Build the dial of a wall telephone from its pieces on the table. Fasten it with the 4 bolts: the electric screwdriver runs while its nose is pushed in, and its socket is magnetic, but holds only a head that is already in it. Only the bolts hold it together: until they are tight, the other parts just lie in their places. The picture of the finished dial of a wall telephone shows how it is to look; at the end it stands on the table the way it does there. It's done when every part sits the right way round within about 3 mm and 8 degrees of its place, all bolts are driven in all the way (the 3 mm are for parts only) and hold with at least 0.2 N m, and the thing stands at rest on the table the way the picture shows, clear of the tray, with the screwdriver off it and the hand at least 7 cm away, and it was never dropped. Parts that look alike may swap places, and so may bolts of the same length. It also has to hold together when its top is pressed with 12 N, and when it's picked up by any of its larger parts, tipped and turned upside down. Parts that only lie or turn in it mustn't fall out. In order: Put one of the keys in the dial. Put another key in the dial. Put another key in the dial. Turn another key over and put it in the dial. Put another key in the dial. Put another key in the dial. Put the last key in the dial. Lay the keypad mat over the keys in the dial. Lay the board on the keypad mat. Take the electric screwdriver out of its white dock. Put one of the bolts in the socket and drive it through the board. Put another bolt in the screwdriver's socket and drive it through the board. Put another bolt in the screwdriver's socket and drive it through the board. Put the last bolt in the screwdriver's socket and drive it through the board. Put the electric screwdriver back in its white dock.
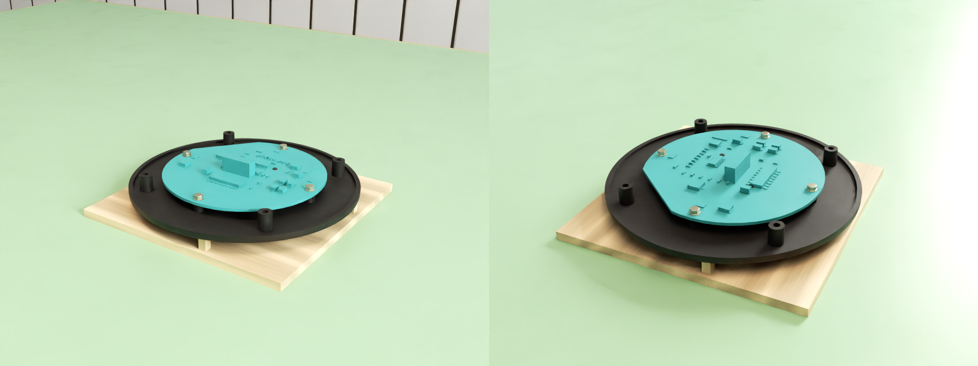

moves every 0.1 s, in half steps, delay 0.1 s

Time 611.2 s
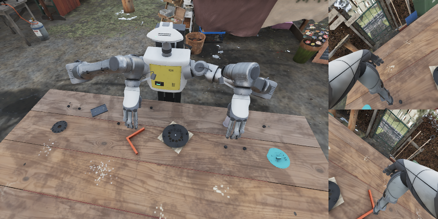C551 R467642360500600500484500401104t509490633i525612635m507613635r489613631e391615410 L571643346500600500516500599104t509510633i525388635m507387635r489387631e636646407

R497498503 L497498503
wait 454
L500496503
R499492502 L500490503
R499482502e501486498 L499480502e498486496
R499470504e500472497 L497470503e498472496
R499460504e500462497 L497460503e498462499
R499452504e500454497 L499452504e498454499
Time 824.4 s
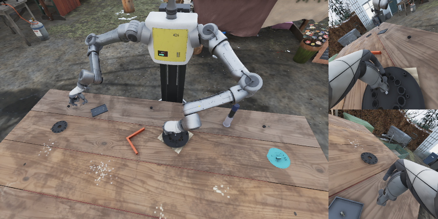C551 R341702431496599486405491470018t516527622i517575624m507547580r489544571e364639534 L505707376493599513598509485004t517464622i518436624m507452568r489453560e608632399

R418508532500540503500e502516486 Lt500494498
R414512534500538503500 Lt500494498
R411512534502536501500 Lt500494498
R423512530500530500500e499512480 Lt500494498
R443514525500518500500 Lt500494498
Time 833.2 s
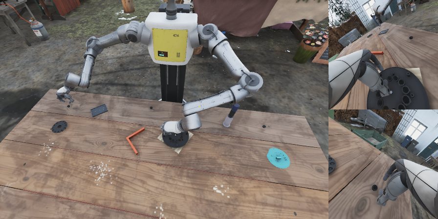C551 R312707442490599489401491509018t516527622i517575624m507547580r489544571e364643531 L505704373493599513598509485019t516474622i517425624m507452575r489457568e607630398

L501496498m500500503r500500502
hold
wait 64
R502494501
R502484501499496502500
R502480501499490502500
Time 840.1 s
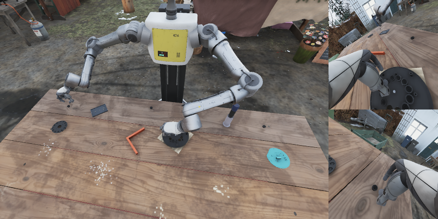C551 R312706442490599489401491509018t516527622i517575624m507547580r489544571e364643531 L504703371493599513598509485019t516474622i517425624m507453580r490457571e606630398

R500486503500482500500
R500496503500476500500
R499502502500474500500
R499506502498476499500e501484514
R500510503497482500500
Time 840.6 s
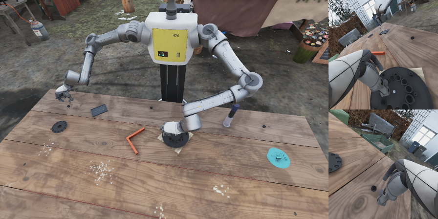C551 R312705442492599488401491492018t516527622i517575624m507547580r489544571e364639535 L504703371493599513598509485019t516474622i517425624m507453580r490457571e606630398

R500510506499488502500
hold
R502498501
hold
hold
hold
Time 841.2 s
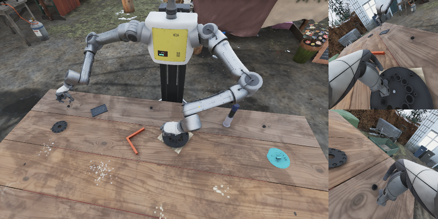C551 R311707442493599486402491482018t516527622i517575624m507547580r489544571e364638537 L504703371493599513598509485019t516474622i517425624m507453580r490457571e606630398

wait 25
R503502497
R505508488
R507516483
R507524483
R505526488
R504524495
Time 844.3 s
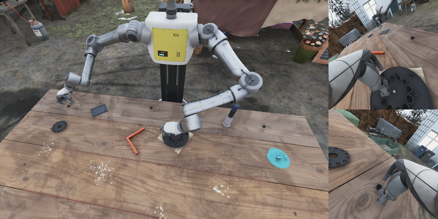C551 R312711439493599486402491483018t516527622i517575624m507547580r489544571e365642534 L504703371493599513598509485019t516474622i517425624m507453580r490457571e606630398

R503514500
R502508501
R502502501
R502500501
hold
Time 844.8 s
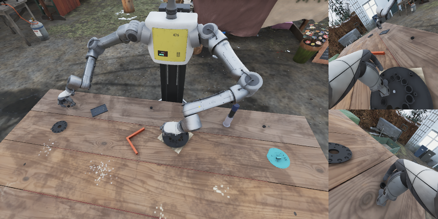C551 R312715438493599486402491483018t516527622i517575624m507547580r489544571e366645532 L504703371493599513598509485019t516474622i517425624m507453580r490457571e606630398

hold
hold
Rt500500501
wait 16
R502498501e495496496
R502496501
R502494501
hold
hold
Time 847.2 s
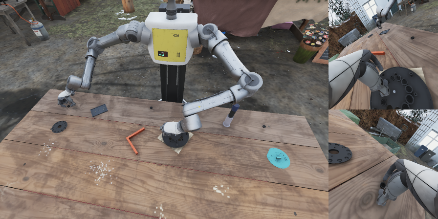C551 R312714438493599486402491483018t516527623i517575624m507547580r489544571e365644532 L504703371493599513598509485019t516474622i517425624m507453580r490457571e606630398

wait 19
Rt500504500i500497500
Rt501506500i501495500
Ri501495500
Rt501506500i501494500
Rt501506500i500495500
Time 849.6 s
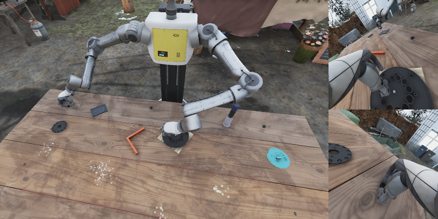C551 R312714438493599486402491483011t516532623i518571624m507547580r489544571e365644532 L504703371493599513598509485019t516474622i517425624m507453580r490457571e606630398

Rt501506500i500495500
Rt500501500
Rt500503498i500496498
Rt500505498i501494497m500500497r500500497
Ri501495497
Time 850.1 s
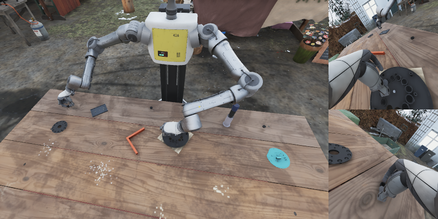C551 R312714438493599486402491483005t517535623i518567624m507547580r489544571e365644532 L504703371493599513598509485019t516474622i517425624m507453580r490457571e606630398

Rt501506499m500500496r500500497
Ri501495498m500500497r500500497
Rt500506498i501494498m500500497r500500497
Rt500506498i501493498m500500497r500500497
Rt500506498m500500497r500501497
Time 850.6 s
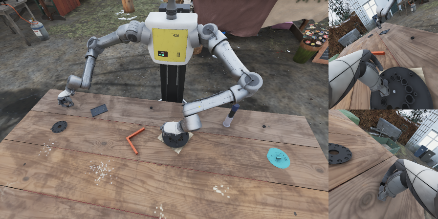C551 R312714438493599486402490483003t517537622i519566623m507547575r489544567e365644532 L504703371493599513598509485019t516474622i517425624m507453580r490457571e606630398

Rt500506498i501493497m500500497r500501497
Rt500506499m500500497r500501497
Rt500506499m500500497
Rt500506499m500501497r500501498
Rt500506498
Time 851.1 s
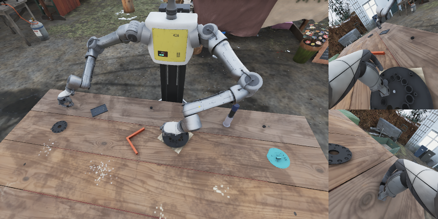C551 R312714438493599486402490483003t518538622i518566624m507547570r489545562e365644532 L504703371493599513598509485019t516474622i517425624m507453580r490457571e606630398

Rt500506498m500501499r500501499
Rt500505499
Rt499505499
Rt499505499
Rt499505499
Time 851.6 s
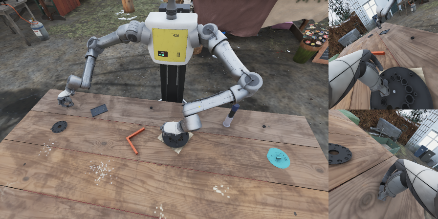C551 R312714438493599486402490483003t518538622i518566624m507548568r489546561e365644532 L504703371493599513598509485019t516474622i517425624m507453580r490457571e606630398

Rt499505499
Rt499505498
Rt499506498
Rt499505498
Rt499505499
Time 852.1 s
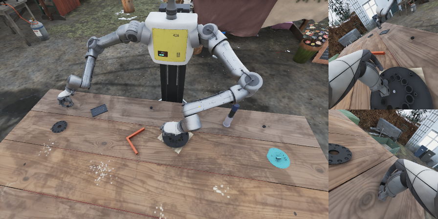C551 R312714438493599486402490483003t518538622i518566624m507548568r489546561e365644532 L504703371493599513598509485019t516474622i517425624m507453580r490457571e606630398

Rt499505499
Rt499505499
Rt499505499
Rt499505499
Rt499505499
Rt499505498
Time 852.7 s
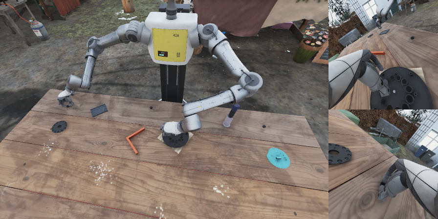C551 R312714438493599486402490483003t518538622i518566624m507548568r489546561e365644532 L504703371493599513598509485019t516474622i517425624m507453580r490457571e606630398

Rt499505498i501492496
Rt499505498
Rt499505499
Rt499506499
Rt499506499
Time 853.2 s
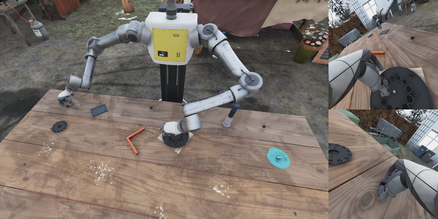C551 R312714438493599486402490483003t518537622i518566624m507548568r489546561e365644532 L504703371493599513598509485019t516474622i517425624m507453580r490457571e606630398

Rt499506499
R502498501t499506499 L503494503
R502492501t499506499 L509482502
R506484502t499506498 L521468503498498499500
R518476497t499506498 L550458501498490499500
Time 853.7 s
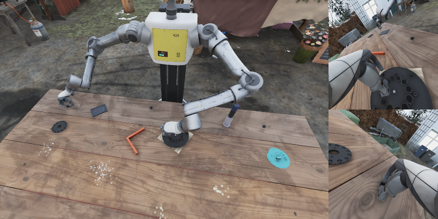C551 R312714438493599486402491483004t517537622i518566624m507548568r489546561e365644533 L505702371493599513598509485019t516474622i517425624m507453580r490457571e607629398

R536472492t499506498 L577456501498480499500
R558470482500498500500t499506498 L589466501497470500500
R575474475500496500500t499506498e499502492 L589478501496466499500e578458547
R583482472500492500500t499506498 L582484500497464497500
R583488469501488498500t498505498i501494497 L575488499498462496500
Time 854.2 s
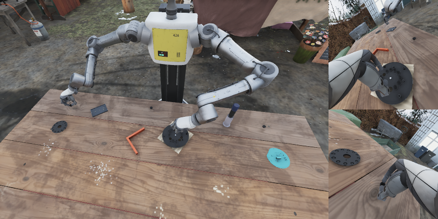C551 R321708435493599486402490482004t517537622i518566624m507548568r489546561e365643533 L521693371492599509600508501019t516474622i517425624m507453580r490457571e625619407

R584490468501484498500t498504499i501495498m500500501r500500501e499510483 L574492501497462497500
R587488467500482497500t498504499m500500502r500500502 L574492501497464497500
R590488470498482499500t498504499m500500503r500499502e499510483 L572496502497464497500
R590490473500480500500t499504499r500499502 L571498501498462496500
R589490472500480500500t499504498 L571500501498462496500
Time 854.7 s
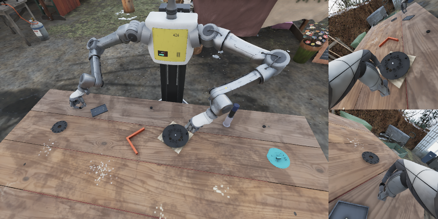C551 R346705426495599485406491468003t517537623i519565623m507548570r489546562e365646530 L542690370493600504593505538019t516474622i517425624m507453580r490457571e641613421

R586492472501478498500t499504498 L571498501498464496500
R586492472500478497500t499505498e501516472 L570500505498464496500
R586492472500478497500t499505499 L570500503497462495500
R587492470498478499500t499505499 L570500503498462496500
R587494470500476500500t499505499e506524463 L571500501500464494500
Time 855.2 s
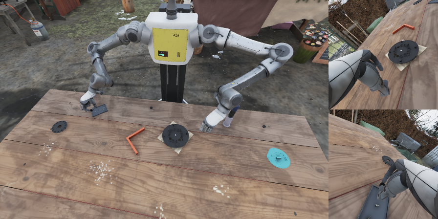C551 R369703418498599485414491451003t517537622i519565623m507548571r489545563e366651524 L561690370497600500574502567019t516474622i517425624m507453580r490457571e651613435

R588498473501476498500t499504498 L572502500500464494500
R588498473500476497500t499504498 L571504498500468494500
R586496472498476499500t499504498e511528457 L559502499500476497500
R585494470498476499500t499505498 L545500500500484497500
R583494472500476500500t499505499 L524500500
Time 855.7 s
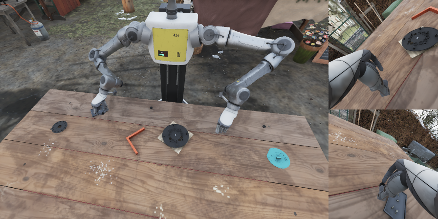C551 R392702410501599485426490433003t517537622i519565623m507548571r489545563e368658513 L579691370500600500552500586019t516474622i517425624m507453580r490457571e656610446

R586494472501476498500t498505499
R586494472500476497500t498504499e516524445
R586494469500474497500t498504498
R586496469498474499500t498505498
R587498467498474499500t498505498 L500498503
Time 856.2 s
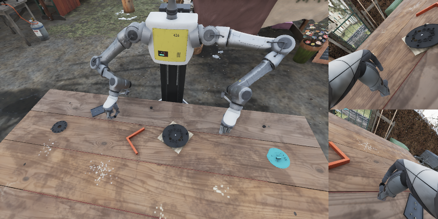C551 R413701403504599486440491420003t517537623i519565623m507548571r489545563e373666500 L583691369501600500549500587019t516474622i517425624m507453580r490457571e657609447

R587496470500476500500t498505498e529522437
R587496470501476498500t498505498
R586496469500474497500t498505498
R586498469500474497500t498505498
R583496472498474499500t498505498e532510440
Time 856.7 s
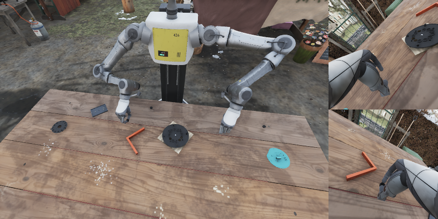C551 R438701393508599487463491408003t517537622i519565623m507548571r489545563e381672483 L583691370501600500549500587019t516474622i517425624m507453580r490457571e657609447

R582496473498476499500t498505498
R579498471498476499500t498505499
R580500469500474500500t498505499
R583502469500474500500t498505498e537500440
R586500469500476497500t498505498
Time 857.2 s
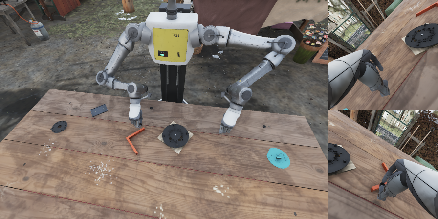C551 R460701385510599489485491402003t517537623i519565623m507548571r489545563e391675468 L583691370501600500549500587019t516474622i517425624m507453580r490457571e657609447

R585500470500476497500t498505498
R582502471498476499500t498505498
R583502472498476499500t498505498e543494445
R585500473500476497500t498505498
R585500473500476497500t498505498
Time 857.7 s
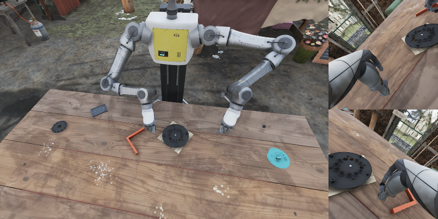C551 R483702377512599492507491401003t517537622i519565623m507548571r489545563e403675453 L583691370501600500549500587019t516474622i517425624m507453580r490457571e657609447

R583502472498476499500t498505498
R585502470498478499500t498505498
R586504472498480499500t498505498e558486452
R583508472498482499500t498505498
R578510472498484499500t498505498
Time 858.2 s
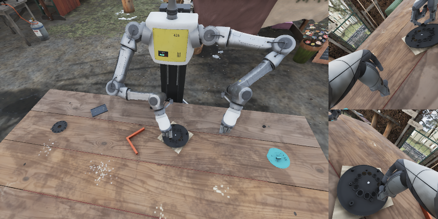C551 R507703369514599495527491404003t517537622i519565623m507548571r489545563e417672439 L583691370501600500549500587019t516474622i517425624m507453580r490457571e657608447

R561512479500490497500t498505498
R543512487500496497500t498505499
R521508494t498505499
R504502498498500499500t498505498
Rt498505498
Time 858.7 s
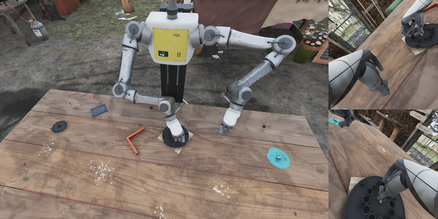C551 R521706364514599497535492407003t517537623i519565623m507548571r489545563e429671433 L583691370501600500549500587019t516474622i517425624m507453580r490457571e657608447

Rt498505498
Rt498505498
Rt498505498
Rt498505498
Rt498505498
Rt498505498
Rt498505498
Rt498505498
Rt498505498
Rt498505498
Rt498505498
Rt498505498
Rt498505498
Rt498505498
Rt498505498
